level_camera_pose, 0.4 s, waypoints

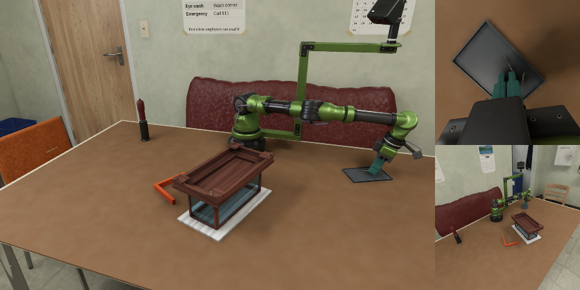R 568 604 999, -26 95 16, 50 -1 86, 6. Camera 625, -1 43 90, 100 3 0
R642651500474595516550499586006

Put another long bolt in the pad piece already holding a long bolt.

R642646500474595516550499587000
